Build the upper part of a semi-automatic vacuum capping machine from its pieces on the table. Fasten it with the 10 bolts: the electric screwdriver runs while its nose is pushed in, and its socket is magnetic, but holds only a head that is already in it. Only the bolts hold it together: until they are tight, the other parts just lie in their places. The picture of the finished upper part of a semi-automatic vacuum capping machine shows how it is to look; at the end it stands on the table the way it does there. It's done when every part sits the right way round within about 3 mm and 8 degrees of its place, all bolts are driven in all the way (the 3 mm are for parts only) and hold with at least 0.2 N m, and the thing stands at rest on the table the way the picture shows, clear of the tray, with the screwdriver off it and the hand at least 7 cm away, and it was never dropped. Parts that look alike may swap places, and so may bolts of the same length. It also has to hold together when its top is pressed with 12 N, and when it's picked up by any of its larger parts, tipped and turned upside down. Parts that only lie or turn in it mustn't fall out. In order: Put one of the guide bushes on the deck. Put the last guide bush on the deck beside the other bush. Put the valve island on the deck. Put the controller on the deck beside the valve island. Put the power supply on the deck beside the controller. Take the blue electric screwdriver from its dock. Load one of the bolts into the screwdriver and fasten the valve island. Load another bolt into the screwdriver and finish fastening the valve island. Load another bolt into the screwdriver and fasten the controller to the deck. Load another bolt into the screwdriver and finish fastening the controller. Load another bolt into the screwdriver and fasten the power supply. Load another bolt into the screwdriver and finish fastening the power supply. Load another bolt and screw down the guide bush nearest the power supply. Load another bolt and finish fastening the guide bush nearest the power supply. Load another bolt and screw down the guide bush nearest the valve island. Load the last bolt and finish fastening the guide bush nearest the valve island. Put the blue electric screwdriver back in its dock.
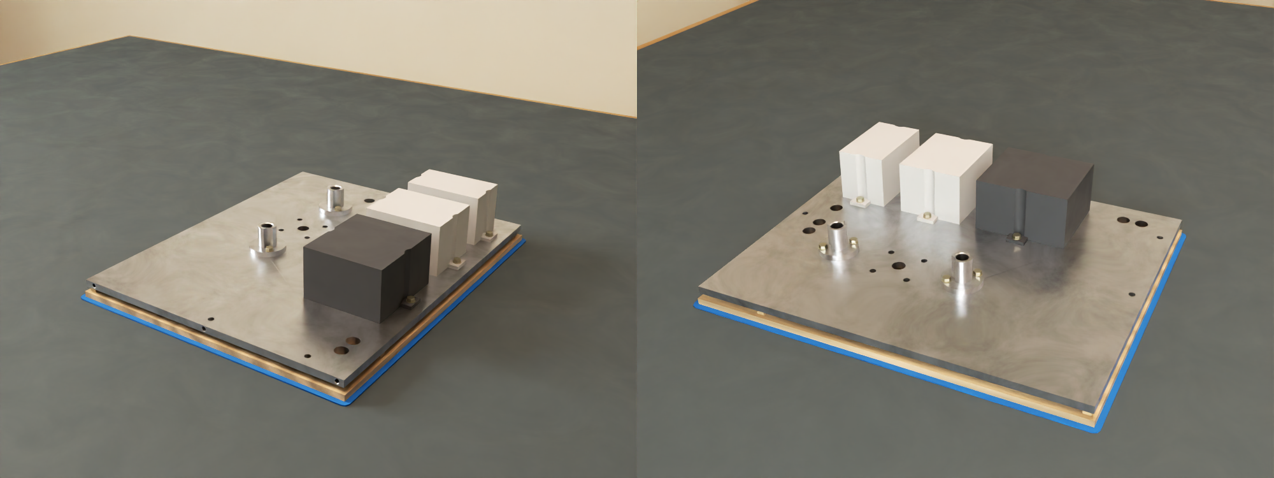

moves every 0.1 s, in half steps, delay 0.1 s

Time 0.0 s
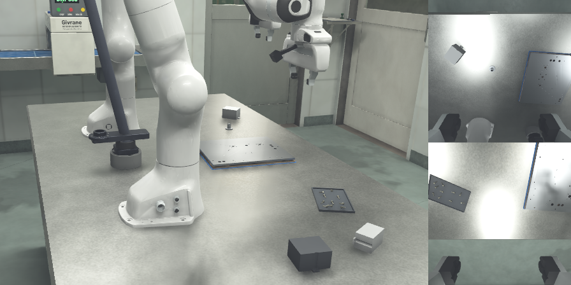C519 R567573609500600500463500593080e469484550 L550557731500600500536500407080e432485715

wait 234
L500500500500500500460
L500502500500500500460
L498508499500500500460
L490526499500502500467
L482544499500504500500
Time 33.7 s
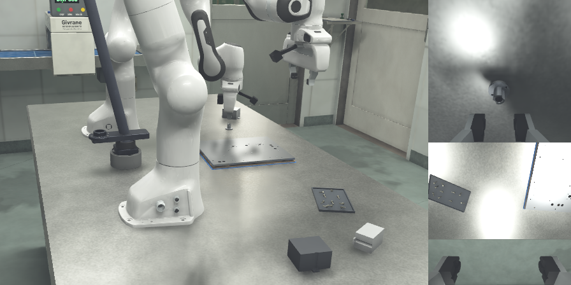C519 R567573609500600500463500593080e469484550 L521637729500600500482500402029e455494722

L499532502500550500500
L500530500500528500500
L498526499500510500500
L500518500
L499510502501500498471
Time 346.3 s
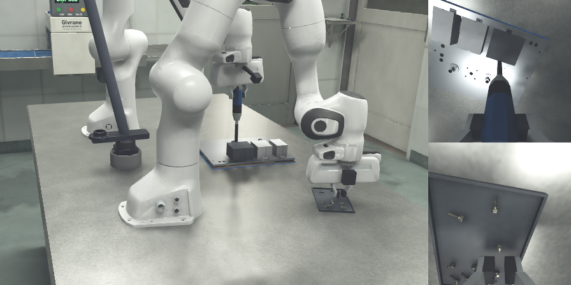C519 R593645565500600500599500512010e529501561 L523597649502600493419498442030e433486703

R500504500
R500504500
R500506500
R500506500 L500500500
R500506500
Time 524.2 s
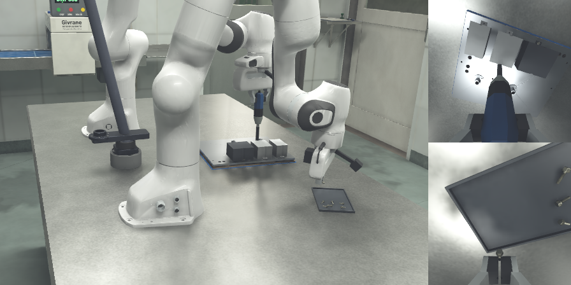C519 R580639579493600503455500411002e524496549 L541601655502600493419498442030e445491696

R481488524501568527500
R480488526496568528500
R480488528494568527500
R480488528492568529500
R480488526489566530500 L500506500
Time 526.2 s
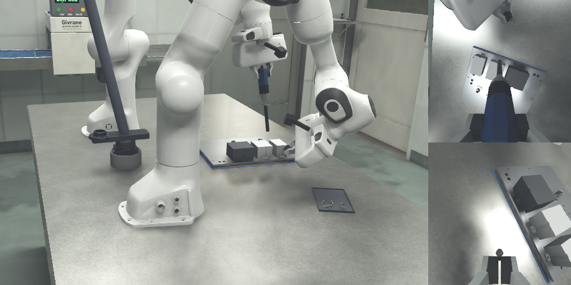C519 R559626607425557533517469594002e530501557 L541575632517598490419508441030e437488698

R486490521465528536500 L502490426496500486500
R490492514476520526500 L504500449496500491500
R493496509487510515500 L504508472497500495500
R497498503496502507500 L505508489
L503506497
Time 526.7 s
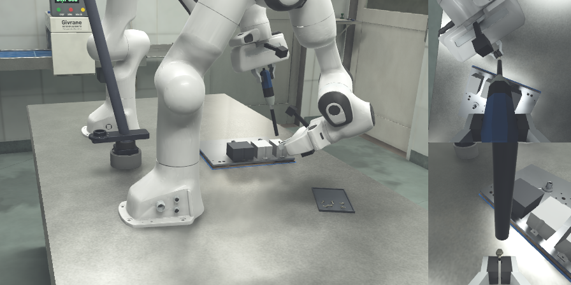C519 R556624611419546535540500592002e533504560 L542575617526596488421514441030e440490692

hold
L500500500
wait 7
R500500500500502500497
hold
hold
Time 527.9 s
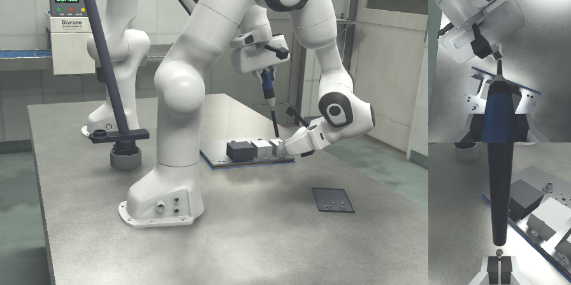C519 R556624611419546536540500592002e533505559 L542576617526596487421514441030e440490692

R500500500500500500504
hold
hold
hold
hold
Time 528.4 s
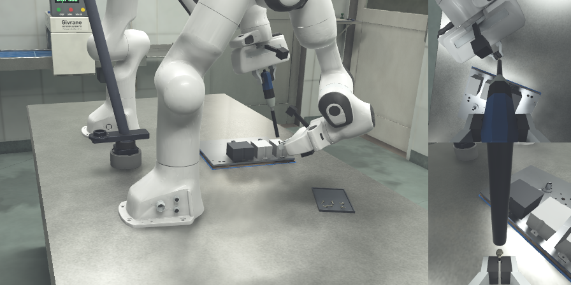C519 R556624611419546536540500592002e533504559 L542576617526596487421514441030e440490692

hold
hold
hold
hold
hold
hold
hold
hold
hold
hold
hold
R500500500500500500490
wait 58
L502500501
L502504499
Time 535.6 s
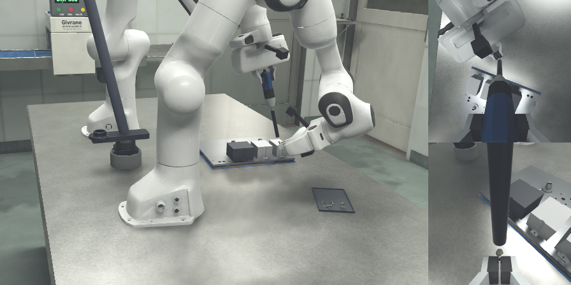C519 R556624611419546536540500592002e533504559 L542576617526596487421514441030e440490692

L502506499
L502504499
L502504501
L502504501
L502506499
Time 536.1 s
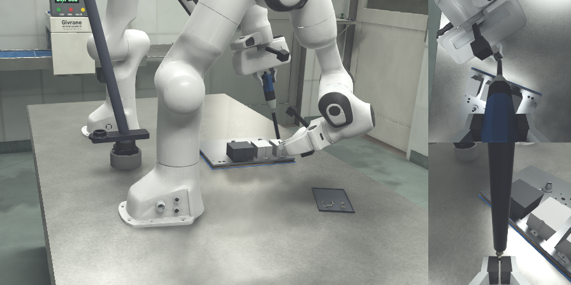C519 R556624611419546536540500592002e533504559 L543577617526596488421514441030e441491691

L502506499
L501504498
L500502500
hold
hold
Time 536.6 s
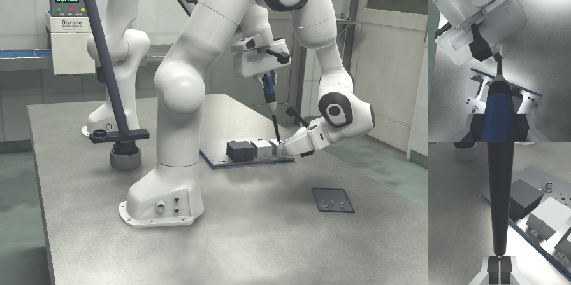C519 R556624611419546536540500592002e533504559 L543579616526596487421514441030e442491690

L500500500
L501500498498494499500
L501500498496480501500
L501500498491468502500
L502500501491464504500
L502500501491466504500
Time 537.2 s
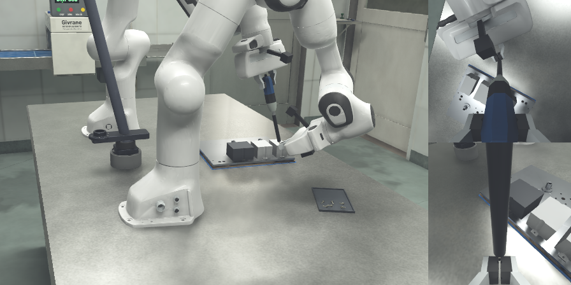C519 R556624611419546536540500592002e533505559 L544579616527596488435509425030e442491690

L501500502491466504500
L499500502491466504500
L500500500491466502500
R500498500 L498502499491464502500
L500500500491464504500
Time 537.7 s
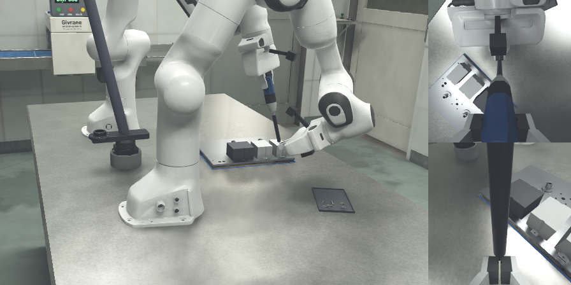C519 R556624611419546536540500592002e533505559 L543579616527596488459500409030e441491690

L502500501491466504500
L500498500491466504500
L500500500491466504500e494500492
L500500500491466504500
L498500499493466504500
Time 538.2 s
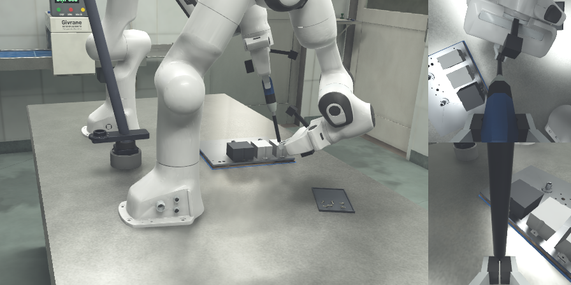C519 R556624611419546536540500592001e533504559 L544579616527596489496490401030e441492688

L500500500491466504500
L500500500493472502500
L500500500498486501500
hold
hold
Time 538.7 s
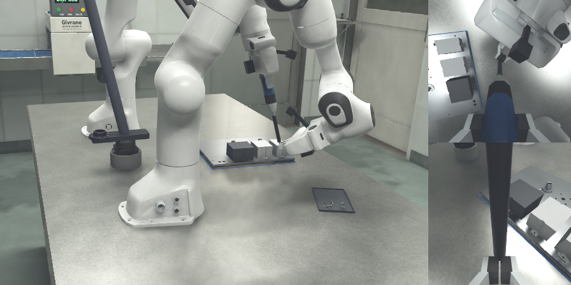C519 R556624611419546536540500592002e533504559 L544580616528596489515485402030e440492688

hold
hold
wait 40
R500500500500500500514
R500500500500500500509
hold
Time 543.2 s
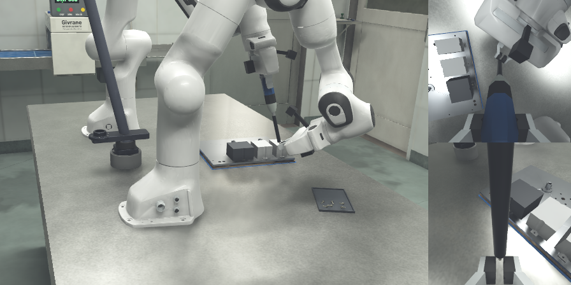C519 R556624611419546536540500592016e533504559 L544580617527596490515485402030e441492688

L501496498
hold
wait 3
R502500499
R510498494
R518500488498500499500 L500496500
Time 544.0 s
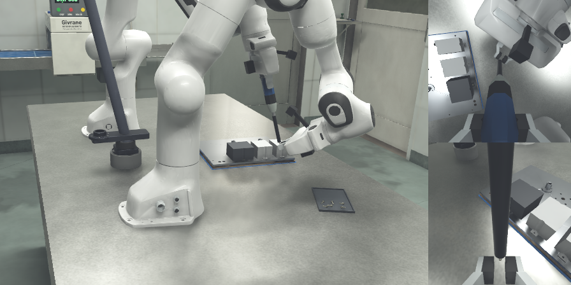C519 R556624611419546536540500592011e533505559 L544580616527596490515485402030e441492688

R526502480493502496500 L499494502
R531506471486504490505 L500494506501500502500
R535512458476510483500 L503502518506500510500
R534518447469514477500 L512514532511500520500
R533518441464518473497 L518528547515498527500
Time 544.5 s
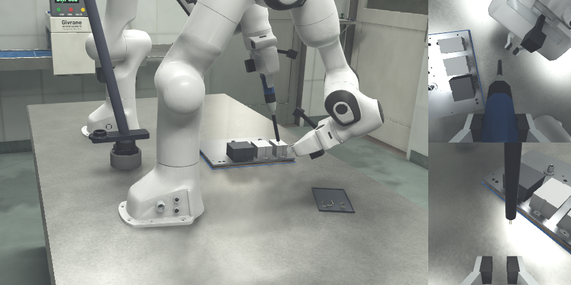C519 R563626604424555534544506590016e532503558 L544579618524597492515488402030e441492688

R532520436463520471500 L521536550517498528500
R533522434464522467500 L517540544516498525500
R533522434464524467507 L512538532512498518500
R535520435466524466500 L507536521506500508500
R534520437466526466500 L503532511
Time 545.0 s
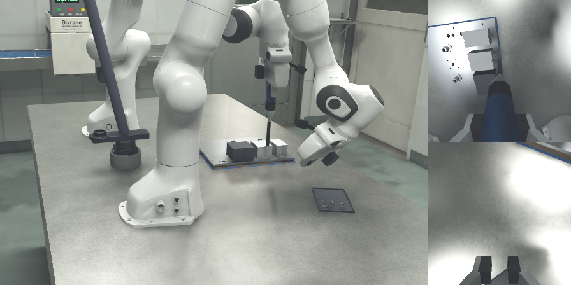C519 R572631587448582524564520574013e524497557 L548589629501600505518505402030e450497683

R535520435469528464500 L498528506500500500500
R535518435471528463500 L499520504
R535520435475528462500 L499512502
R533522441479526465500 L500504500
R527526447481524470500
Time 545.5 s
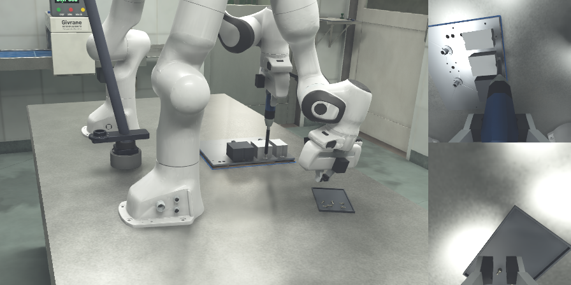C519 R582636570481598509586512550013e520495557 L548596631501600506518506402030e452499682

R519528462486518475500
R510528478492510485500
R503526490496504493500
R501518496
R501510498
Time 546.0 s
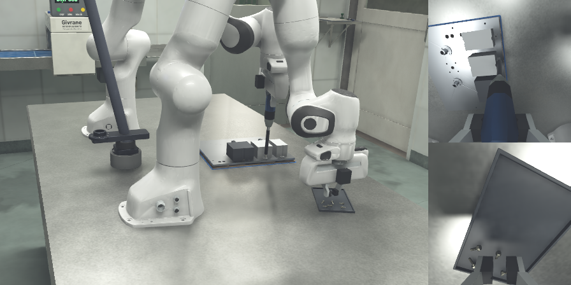C519 R586643561500600500593500536013e525498559 L548596631501600506518506402030e452499682

hold
hold
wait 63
R500502500 L499500502
L499502504
R500504500 L499502504
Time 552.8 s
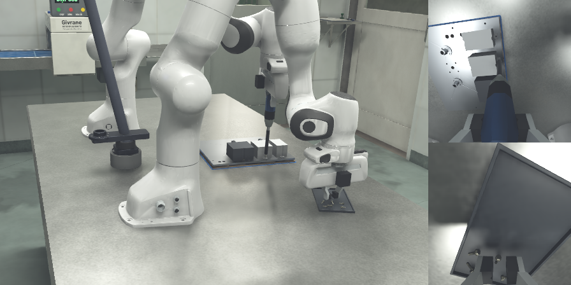C519 R586645561500600500593500536013e527499560 L548596631501600506518506402030e452499682

R500506500 L499502502
hold
R500504500
R500504500 L500500500
R500506500 L502500501
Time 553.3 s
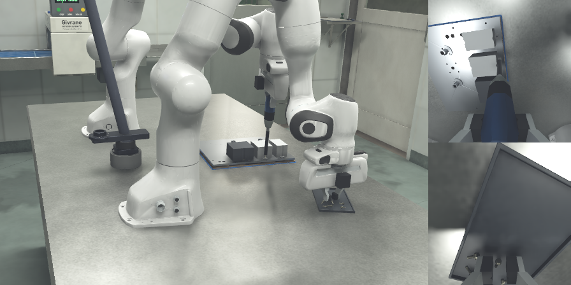C519 R586646561500600500593500536013e528500560 L548597632501600506518506402030e452499682

R502506501 L500500500
L496500501
R500502500 L497500497
R500502500 L501500496
L504500499
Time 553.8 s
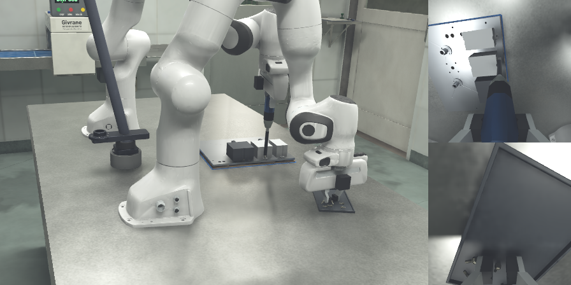C519 R586647561500600500593500536013e529501560 L548597632501600506518506402030e451499682

L503498505
L499498504
L494498498
L499498496
L505498497502500501500
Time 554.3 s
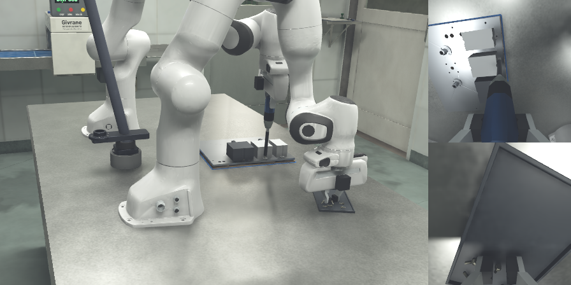C519 R586647561500600500593500536013e529501560 L548598632501600506518506402030e452499682

L503498503
L498500508
L496500505
L500500500
L501498496
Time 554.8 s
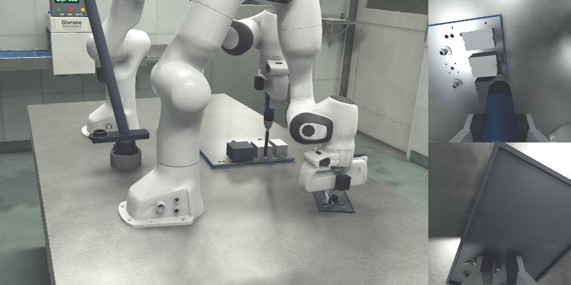C519 R586647561500600500593500536013e529501560 L548598632501600505518505402030e452499683

hold
hold
hold
hold
hold
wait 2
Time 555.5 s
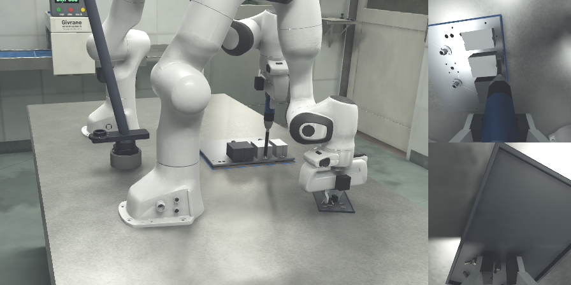C519 R586647561500600500593500536013e529501560 L548598632500600506518506402030e452499682

hold
hold
hold
hold
hold
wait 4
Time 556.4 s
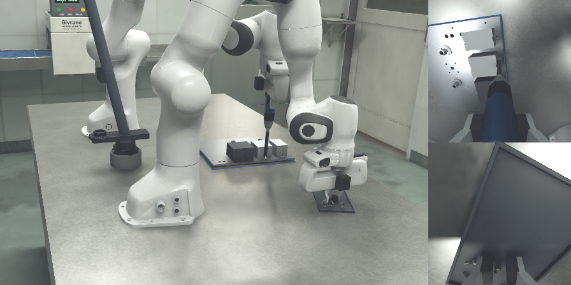C519 R586647561500600500593500536013e529501560 L548598632500600506518506402030e452499682

hold
hold
hold
hold
hold
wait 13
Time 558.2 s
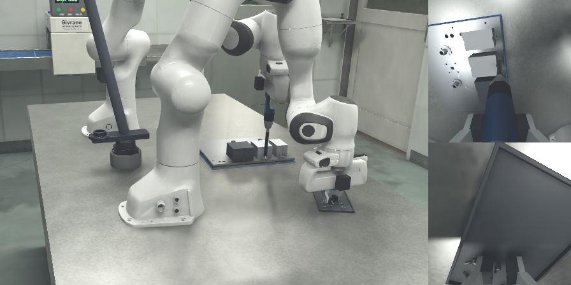C519 R586647561500600500593500536013e529501560 L548598632500600506518506402030e452499682

hold
hold
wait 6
R500500500500500500497
hold
hold
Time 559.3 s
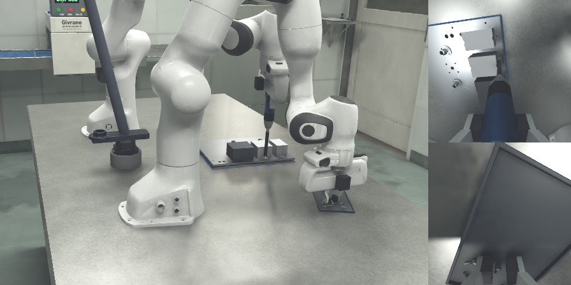C519 R586647561500600500593500536010e529501560 L548598632500600506518506402030e452499682

R500500500500500500497
hold
hold
hold
hold
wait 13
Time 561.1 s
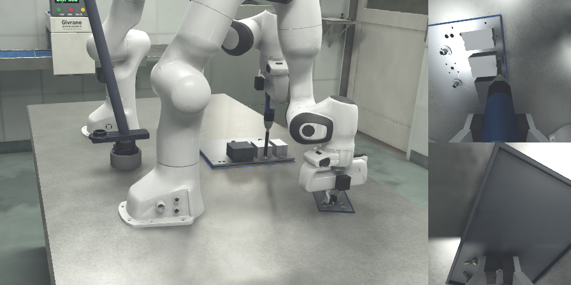C519 R586647561500600500593500536006e529501560 L548598632500600506518506402030e452499682

hold
hold
hold
hold
hold
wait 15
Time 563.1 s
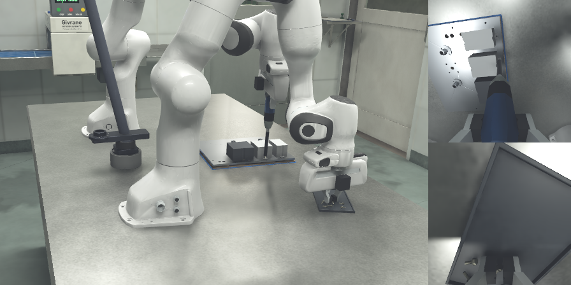C519 R586647561500600500593500536006e529501560 L548598632500600506518506402030e452499682

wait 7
L500502500
R499500502
R500500508 L499504502
R498498514
R499498518 L500504500
R499500518 L500504500
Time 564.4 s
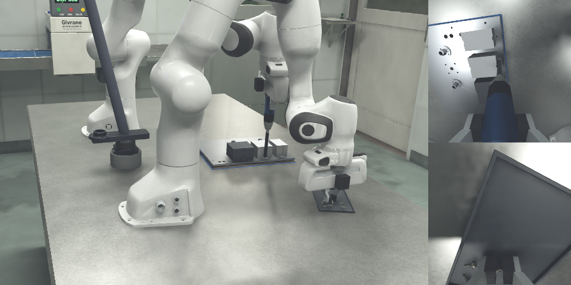C519 R586647563500600500593500536006e529501561 L548599632501600506518506402030e452499682

R498502520 L499506502
R499500518 L499508502
R501500511 L499510502
R501500504500500500505 L499510502
L499510502
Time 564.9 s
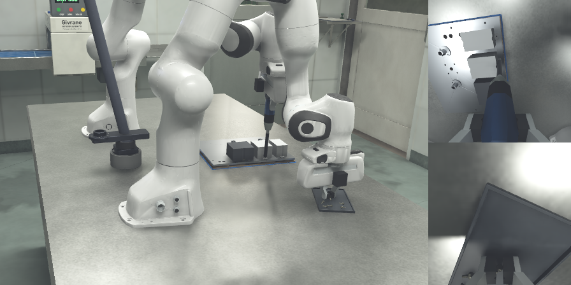C519 R586647567500600500593500536006e528501563 L548599632500600506518506402030e452500682

R499500502 L499512502
hold
hold
hold
hold
